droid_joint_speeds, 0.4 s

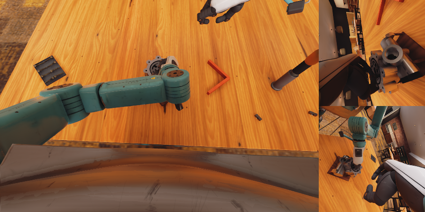R joints 91 45 -80 93 111 -59 -69, 532 -131 283, 35 12 -93, -23 97 3, 10, tips 17 30 107, 18 64 108, 7 44 74. L joints 50 6 -80 99 -13 -102 26, 476 31 123, 36 63 -68, -87 50 0, 0, tips 18 -35 106, 19 -55 108, 6 -45 62. Torso joints 321. Base. Head 3 66. Camera 122 3 593, 40 2 -92, 4 -100 0

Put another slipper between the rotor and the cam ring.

[0.00, 0.00, 0.00, 0.00, 0.00, 0.00, 0.00, 0.90, 0.000, 0.000, 0.000, 0.000, 0.000, 0.000, 0.000, 0.000, 0.000, -0.03, 0.02, -0.05, 0.00, -0.09, 0.04, 0.07, 1.00, -0.001, 0.004, 0.001, -0.002, -0.005, 0.003, 0.000, 0.000, 0.000, 0.000, 0.000, 0.000, 0.000, 0.00, 0.00]
